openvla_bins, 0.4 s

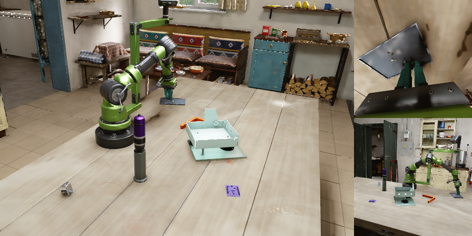R -48 -127 1697, 5 78 63, -94 -17 28, 12. Camera 1361, 4 -91 -41

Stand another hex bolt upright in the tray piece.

128 129 129 127 128 127 1
